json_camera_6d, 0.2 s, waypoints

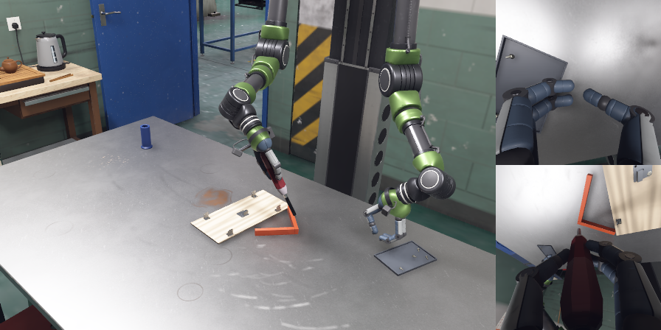R 80 26 1350, 42 85 32, -34 -18 92, 19, tips 0 -18 144, 12 19 146, -12 17 146. L 375 207 1340, -30 87 40, -70 -49 52, 12, tips 0 15 130, 12 -14 130, -12 -14 130. Base. Camera 836, 2 -89 -46
{"right": {"position": [0.080, 0.026, 1.350], "rotation": [-0.840, 0.496, -0.219, -0.344, -0.176, 0.922], "gripper": 0.019, "thumb": [0.000, -0.018, 0.144], "index": [0.012, 0.019, 0.146], "middle": [-0.012, 0.017, 0.146]}, "left": {"position": [0.375, 0.207, 1.340], "rotation": [-0.643, 0.125, -0.756, -0.704, -0.486, 0.518], "gripper": 0.012, "thumb": [0.000, 0.015, 0.130], "index": [0.012, -0.014, 0.130], "middle": [-0.012, -0.014, 0.130]}, "base": [0.000, 0.000, 0.000]}

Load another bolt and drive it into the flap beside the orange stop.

{"right": {"position": [0.025, 0.007, 1.370], "rotation": [-0.925, 0.278, -0.257, -0.345, -0.339, 0.875], "gripper": 0.004, "thumb": [0.000, 0.000, 0.137], "index": [0.012, 0.001, 0.139], "middle": [-0.012, 0.002, 0.139]}, "left": {"position": [0.432, 0.225, 1.325], "rotation": [-0.699, 0.269, -0.663, -0.707, -0.403, 0.581], "gripper": 0.012, "thumb": [0.000, 0.016, 0.129], "index": [0.012, -0.014, 0.130], "middle": [-0.012, -0.014, 0.130]}, "base": [0.000, 0.000, 0.000]}
